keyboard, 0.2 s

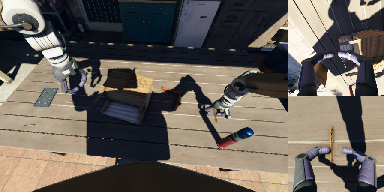R 419 667 327, 0 100 0, -99 0 15, 27, tips 0 -23 128, 0 21 128. L -281 414 329, -1 100 0, 46 0 89, 9, tips 0 13 130, 0 -12 130. Base. Head 0 55. Camera 665, 0 82 57, 100 0 0

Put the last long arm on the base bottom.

R> a2 x6 thumb 0 2 0 index 0 -2 0
